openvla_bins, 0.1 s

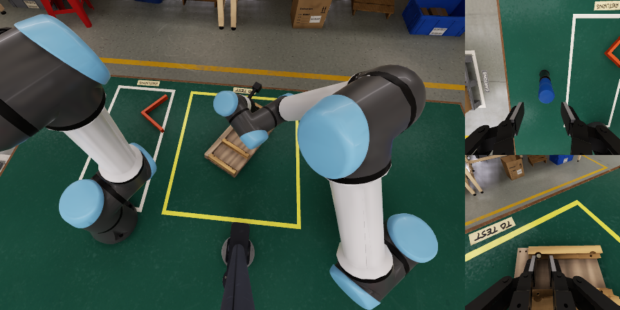R 91 -183 1005, 40 -10 91, 79 53 -29, 19. L -657 -237 772, 0 47 88, 99 9 -4, 58. Camera 845, 0 -47 -88

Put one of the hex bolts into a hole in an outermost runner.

128 128 128 128 128 128 50 128 128 128 128 128 128 173
